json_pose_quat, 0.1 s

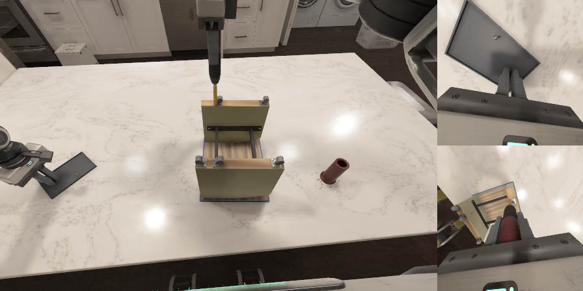R 541 -25 1093, 0 0 -100, 99 -14 0, 30. L 414 504 776, 0 -1 -100, -96 28 0, 7. Base. Head -4 53. Camera 113 -5 1307, 60 -4 -80, -7 -100 0
{"right": {"position": [0.541, -0.025, 1.093], "rotation": [0.001, -0.756, -0.655, 0.001], "gripper": 0.030}, "left": {"position": [0.414, 0.504, 0.776], "rotation": [0.000, 0.601, -0.800, 0.003], "gripper": 0.007}, "base": [0.000, 0.000, 0.000], "head": [-0.069, 0.923]}

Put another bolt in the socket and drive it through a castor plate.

{"right": {"position": [0.541, -0.025, 1.089], "gripper": 0.020}, "left": {"position": [0.415, 0.504, 0.776], "rotation": [0.000, 0.600, -0.800, 0.003], "gripper": 0.008}, "head": [-0.069, 0.922]}
